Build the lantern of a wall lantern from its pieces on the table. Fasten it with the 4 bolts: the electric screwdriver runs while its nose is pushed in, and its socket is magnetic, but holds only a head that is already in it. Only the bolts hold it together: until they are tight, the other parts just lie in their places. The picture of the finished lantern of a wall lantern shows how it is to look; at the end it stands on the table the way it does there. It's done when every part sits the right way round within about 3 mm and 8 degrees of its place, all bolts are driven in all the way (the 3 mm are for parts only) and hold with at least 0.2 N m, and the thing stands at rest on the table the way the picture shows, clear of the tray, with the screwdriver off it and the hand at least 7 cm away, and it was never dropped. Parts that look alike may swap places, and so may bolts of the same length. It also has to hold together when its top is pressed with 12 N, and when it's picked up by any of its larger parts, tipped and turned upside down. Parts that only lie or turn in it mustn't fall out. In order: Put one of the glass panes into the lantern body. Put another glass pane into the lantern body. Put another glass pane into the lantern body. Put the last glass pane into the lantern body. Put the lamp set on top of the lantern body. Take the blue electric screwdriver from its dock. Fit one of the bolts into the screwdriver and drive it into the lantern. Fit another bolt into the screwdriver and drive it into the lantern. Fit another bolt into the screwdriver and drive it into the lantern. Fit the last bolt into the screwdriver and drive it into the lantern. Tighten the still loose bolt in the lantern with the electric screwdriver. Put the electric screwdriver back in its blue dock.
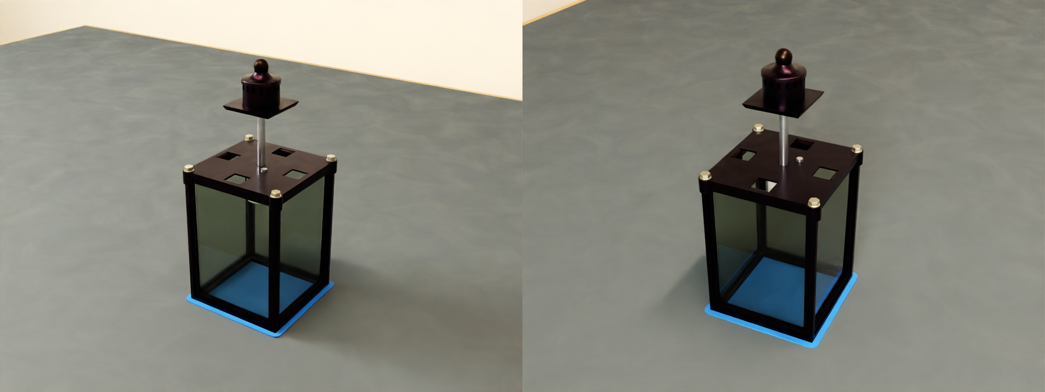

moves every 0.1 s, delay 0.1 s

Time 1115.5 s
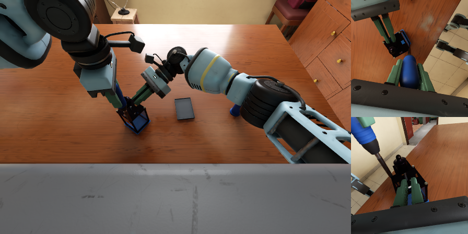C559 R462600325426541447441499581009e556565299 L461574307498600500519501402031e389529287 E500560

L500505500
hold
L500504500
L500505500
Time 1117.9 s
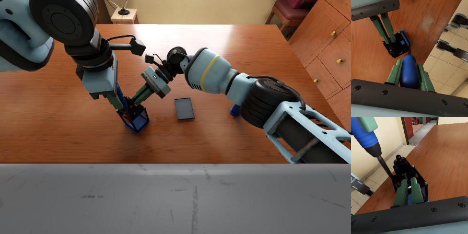C559 R462600325426541447441499581009e556565299 L461575307498600500519500402031e388529287 E500560

hold
hold
L500505501
hold
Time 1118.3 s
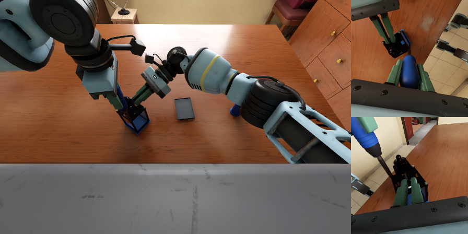C559 R462600325426541447441499581009e556565299 L461575307498600500519500402031e388530287 E500560

hold
L500505500
hold
hold
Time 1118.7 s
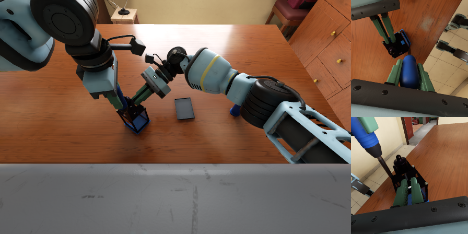C559 R462600325426541447441499581009e556565299 L461575307498600500520500402031e388530287 E500560

hold
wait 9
R500501501
R500502501
R500503501
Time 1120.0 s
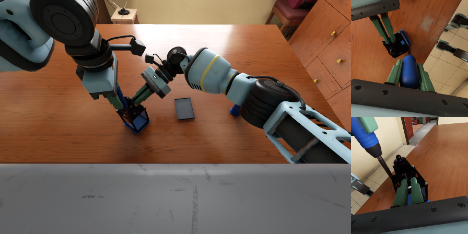C559 R462600325426541447441499581009e555565299 L461575307498600500519500402031e388530287 E500560

R500504501
R500505500
R500504500
R500503500
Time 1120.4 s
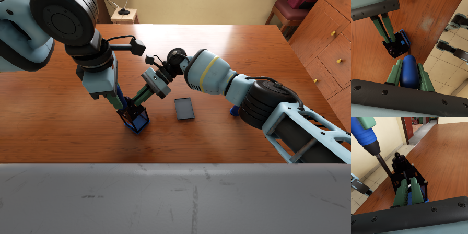C559 R462602325426541447441499581009e555565299 L461575307498600500519500402031e388530287 E500560

R500503501
R500503501
R500500500 L500500501
R500500500
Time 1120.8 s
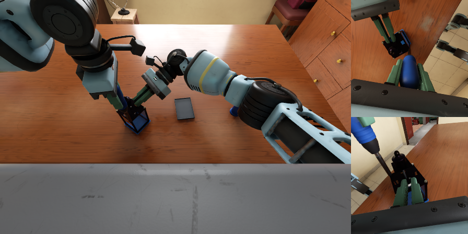C559 R462602325426540447441499581009e554566299 L461575307498600500519500402031e388530287 E500560

hold
hold
L500502500
hold
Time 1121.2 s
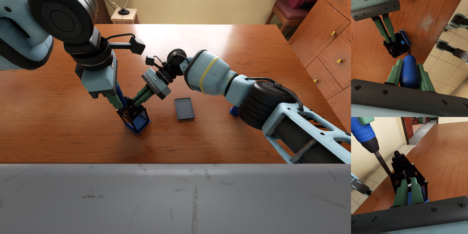C559 R462602325426541447441499581009e555566298 L461575307498600499519500402031e388529287 E500560

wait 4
R500501500
hold
L500498500
L500494500
L500488500
L497482501
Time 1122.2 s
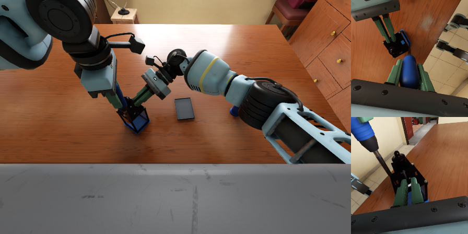C559 R462602325426540447441499581009e555566298 L461574307498600500519500402031e388529286 E500560

R500497500 L486484504500499500500
R500494500 L475488508500496500500
R499494500 L475493509500485500500
L483498508501474500500
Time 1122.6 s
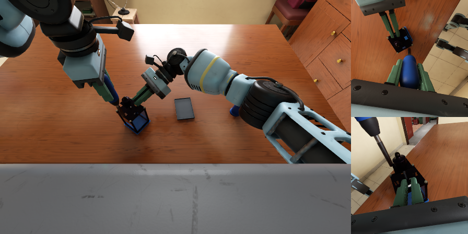C559 R462601325426541447441499581009e555565299 L455567309499600500521500402031e385527283 E500560

L491500507501468500500e495497495
L495501506500467500500
L496501506500468500500
L497501505500468500500
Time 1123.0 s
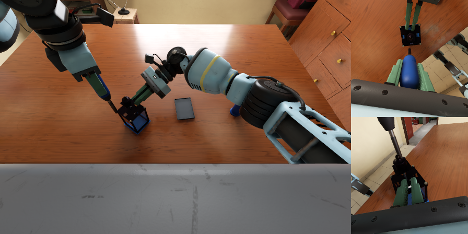C559 R462600325426541447441499581009e555565299 L450567312499600500561501421031e382526281 E500560

L497501505500468500500e498497498
L496501506500468499500
L496500506501468499500
R500501500 L497501505500468500500
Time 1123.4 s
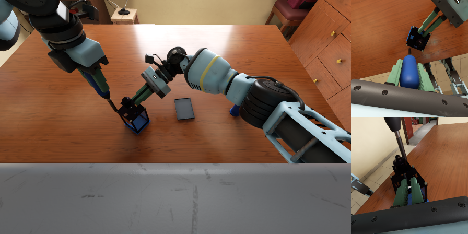C559 R462601325426541447441499581009e555565299 L449568315499600499591500458031e381526280 E500560

L497500506500468500500
L497501506500471500500e499497499
L497501504500477500500
L498499502500484500500
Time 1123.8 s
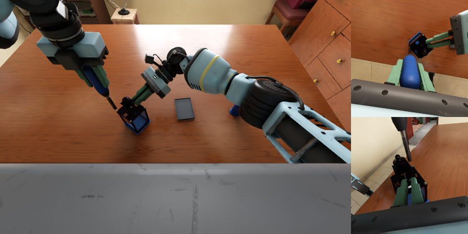C559 R462601325426541447441499581009e555565299 L447569317500600499600500499031e381526280 E500560

L500498501500492500500
hold
L500500500
hold
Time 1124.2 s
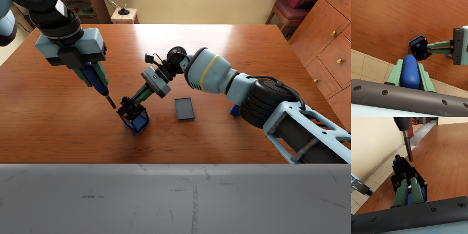C559 R462600325426541447441499581009e555565299 L447569318500600499598501518031e381525280 E500560

hold
L500499500
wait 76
L500500501
L500502501
L501504500
L501504499
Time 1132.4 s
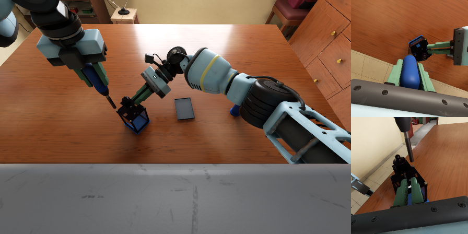C559 R462600325426541447441499581009e555565299 L447569318500600499598501518031e381525280 E500560

L500504499
L500504500
L500503500
L500502500
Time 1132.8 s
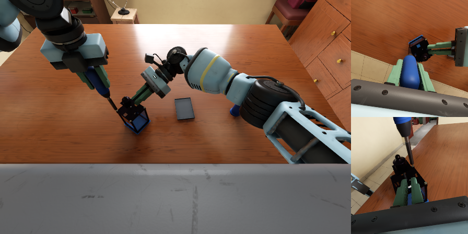C559 R462600325426541447441499581009e555565299 L447571318500600499598501518031e381526280 E500560

L500501500
L500501500
L500501500
L500501500
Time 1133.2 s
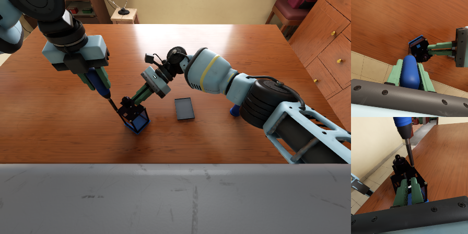C559 R462600325426541447441499581009e555565299 L447572318500600499598501518031e381527280 E500560

L500501500
L500501500
L499501500
L499501500
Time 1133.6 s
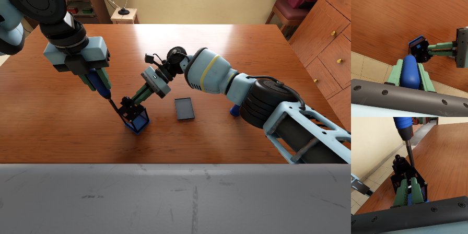C559 R462600325426541447441499581009e555565299 L447573318500600499598501518031e381527280 E500560

L500499500
hold
hold
hold
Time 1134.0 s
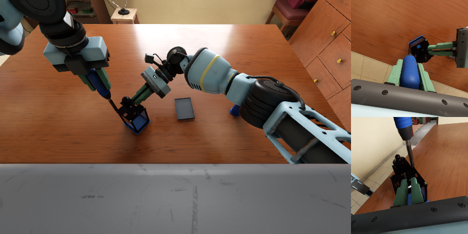C559 R462600325426541447441499581009e555565299 L447573318500600499598501518031e381527280 E500560

hold
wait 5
L500500500
L500502500
L500503500
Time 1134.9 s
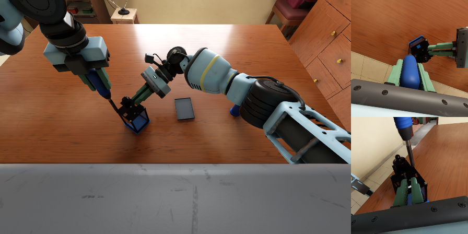C559 R462600325426541447441499581009e555565299 L447573318500600499598501518031e381527280 E500560

L500504500
L500505500
L500504500
L500505500
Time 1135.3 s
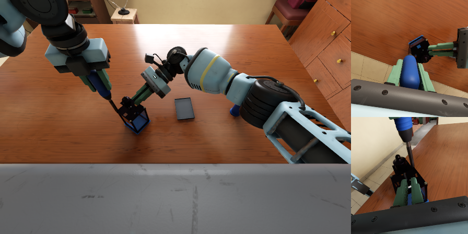C559 R462600325426541447441499581009e555565299 L447574318499600499598501518031e381528280 E500560

hold
L500504501
hold
L500504500
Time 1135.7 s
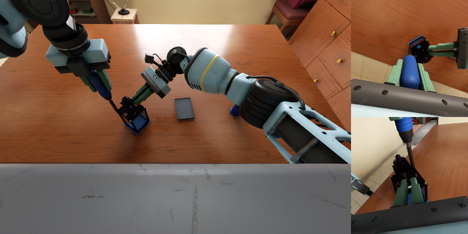C559 R462600325426541447441499581009e555565299 L447574318499600499598501518031e381528280 E500560

L500505500
hold
hold
hold
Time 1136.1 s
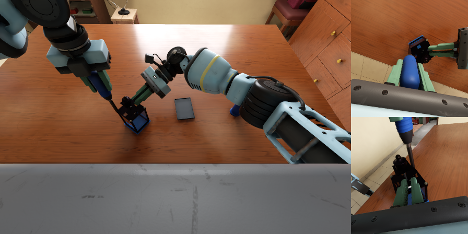C559 R462600325426541447441499581009e555565299 L447575318499600499598501518031e381528280 E500560

hold
hold
L500505500
hold
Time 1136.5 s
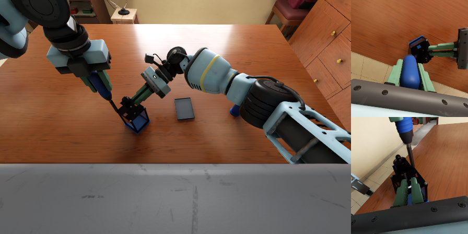C559 R462600325426541447441499581009e555565299 L447575318499600499598501518031e381528280 E500560

hold
hold
hold
hold
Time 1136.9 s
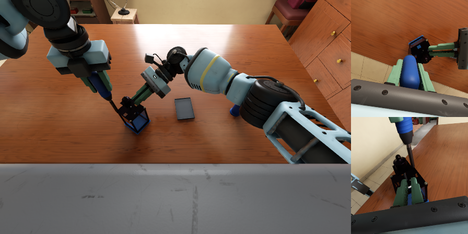C559 R462600325426541447441499581009e555565299 L447575318499600499598501518031e381528280 E500560

hold
hold
hold
hold
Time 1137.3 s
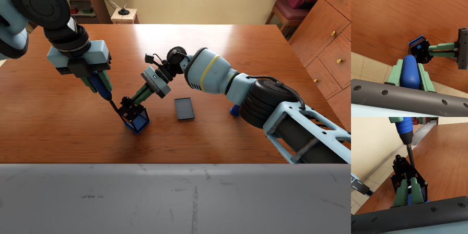C559 R462600325426541447441499581009e555565299 L447575318499600499598501518031e381528280 E500560

hold
hold
hold
hold
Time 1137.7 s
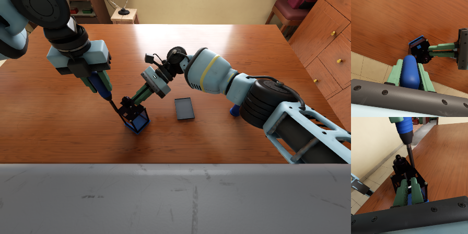C559 R462600325426541447441499581009e555565299 L447575318499600499598501518031e381528280 E500560

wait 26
R500501501
R500502501
R500503501
R500504500
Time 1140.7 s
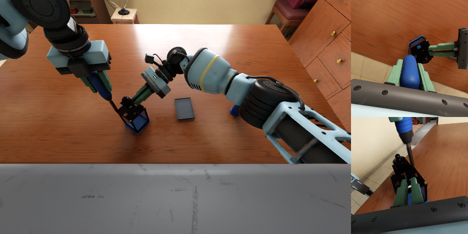C559 R462600325426541447441499581009e555565299 L447575318499600499598501518031e381528280 E500560

R500504500
R500504501
R500503501
R500503500
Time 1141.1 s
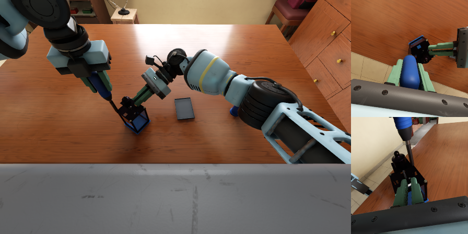C559 R462602325426541447441499581009e554565299 L447575318499600499598501518031e381528280 E500560

R500503500
R500500501 L500500501
hold
hold
L500502500
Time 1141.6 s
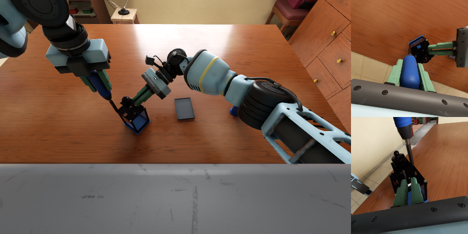C559 R462602325426541447441499581009e554565298 L447574318499600499598501518031e381528280 E500560

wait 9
R500501500
R500502500
L500498500
L501493501
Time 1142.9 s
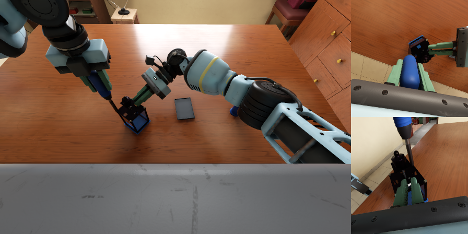C559 R462602325426541447441499581009e554565298 L447574318499600499598501518031e381528280 E500560

L501486501
R501501500 L501479500
R504497503 L500470500
R510492507 L499460500
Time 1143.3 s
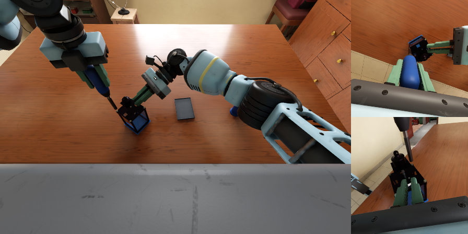C559 R462602325426540447441499581009e554565298 L447569318500600499598501518031e381526280 E500560

R520489514 L499456500
R531489519500500499506 L500458500e506474498
R540490515502500496500e528490505 L500467499e505471496
R546491506505500493514 L501477499e503477495
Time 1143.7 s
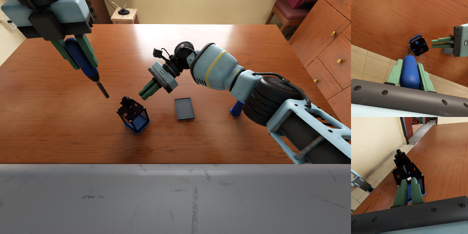C559 R471597330426541447441499581012e558562300 L447551318500600499598501518031e383516280 E500560

R548489496507500491500 L501487500
R550495488508500488510
R549490487509500488500 L500499500
R548490486509499487511
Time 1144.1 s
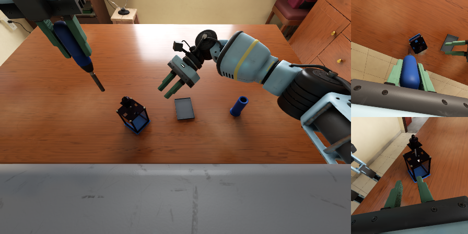C559 R491594330432556452442499581036e581557300 L447546318500600499598501518031e384511279 E500560

R549491486509499487500
R550491487509500487510e542474486
R550491487508500487500
R550490488508500487510
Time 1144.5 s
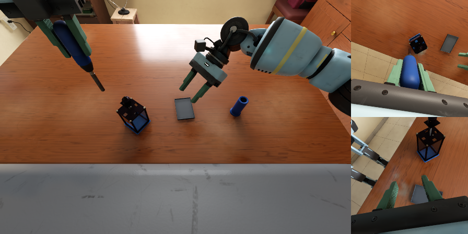C559 R513590325444573461442499581057e601547295 L447546318500600499598501518031e384511279 E500560

R550490488509499487500
R550490488509499487510
R551490488508500487500e530479476
R552490487508500487511
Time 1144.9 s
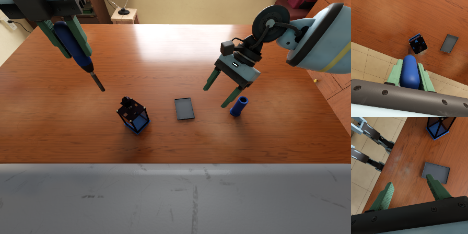C559 R534586319460587472441499581077e617539286 L447546318500600499598501518031e384511279 E500560

R552489487509499487500
R551488487509500487510
R551487488508500487500
R550488488508500487508
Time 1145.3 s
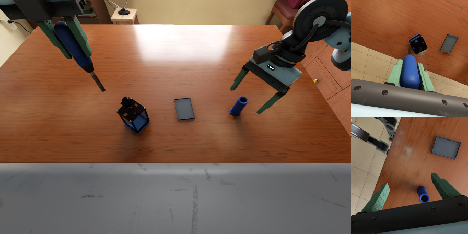C559 R554583315475595483441499581095e629532274 L447546318500600499598501518031e384512279 E500560

R547489489508499487500
R542491491507499489504e515494472
R532493493505500492500 Le500500500
R521495495504500494500e507497485
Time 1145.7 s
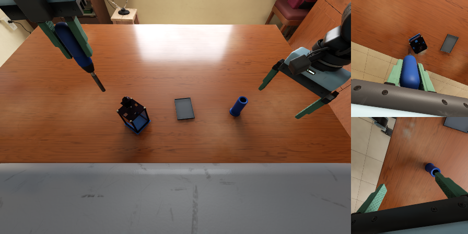C559 R577578310494600497441499581110e638531261 L447547319500600499598501518031e384512279 E500560

R511500496 Le501504501
Re501495498
hold
hold
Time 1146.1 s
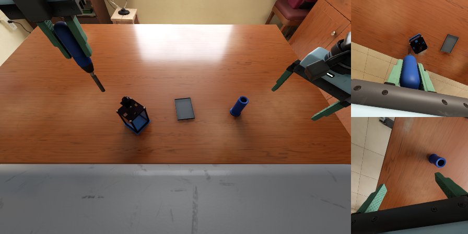C559 R583576308500600500441500581110e640529256 L447546318499600498598501518031e384511278 E500560

hold
hold
hold
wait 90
B500497500
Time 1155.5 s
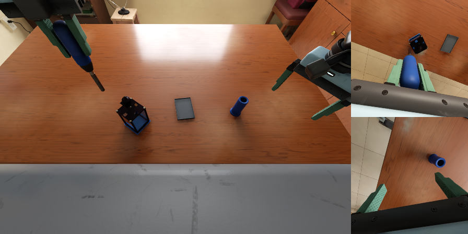C559 R583575308500600500441500581110e640529256 L447546318500600499598501518031e384511278 E500560

B500492500
R501500500 B500486500
B500481500
B500477500
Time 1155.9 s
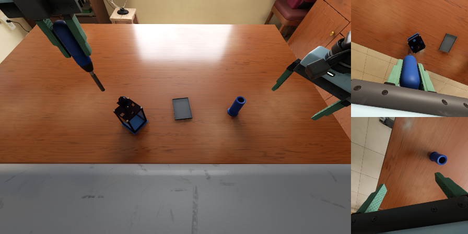C559 R583575308500600500441500581110e640529256 L447546318500600499598500518031e385511278 E500560

B500473500
B500470500
B500467500
B500465500
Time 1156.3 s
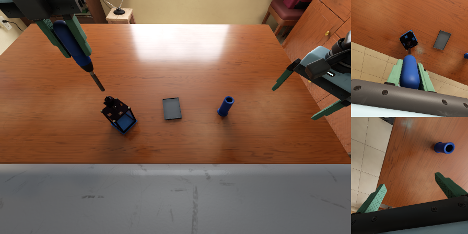C559 R583575308500600500441500581110e638529256 L447546318500600499598501518031e383511278 E500560

B500464500
B500463500
B500463500
B500464500
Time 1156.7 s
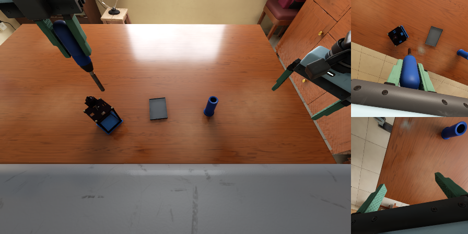C559 R583575308500600500441500581110e638529256 L447546318500600499598501518031e382511278 E500560

B500466500
B500468500
B500471500
B500474499
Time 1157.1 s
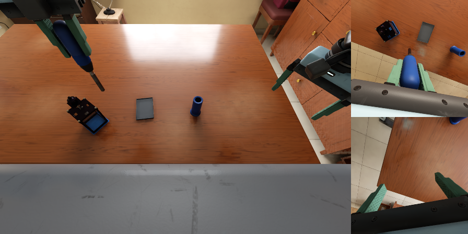C559 R583575308499600500441500581110e638529256 L447546318499600499598501518031e382511278 E500560

B500478499
B500483500
B500488501
B500493500
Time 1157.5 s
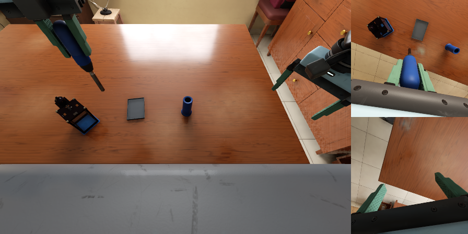C559 R583575308499600500441500580110e639529256 L447545318499600499598501518031e383511278 E500560

hold
hold
hold
hold
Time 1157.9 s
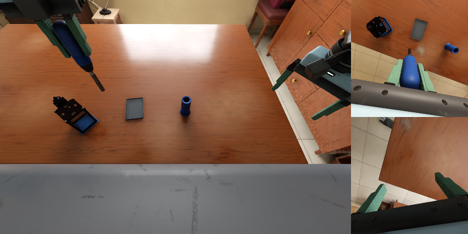C559 R583575308500600500441500581110e640529256 L447546318500600499598501518031e384511278 E500560

hold
hold
hold
hold
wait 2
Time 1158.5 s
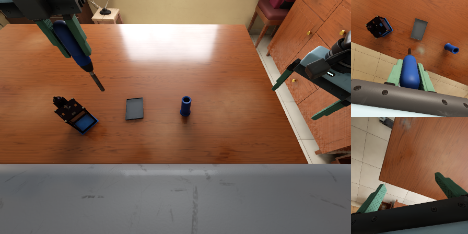C559 R583575308500600500441500581110e640529256 L447546318500600499598501518031e384511278 E500560

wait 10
L506502501
L515506503
L526510506
L535514509
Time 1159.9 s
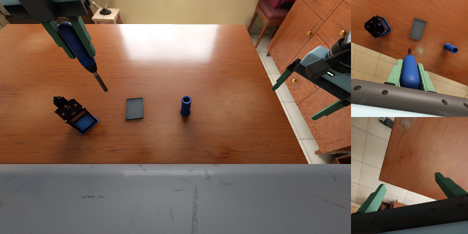C559 R583575308500600500441500581110e640529256 L449546318500600499598501518031e386511280 E500560

L542516510
L546517510e536500522
L547518510
L547518510
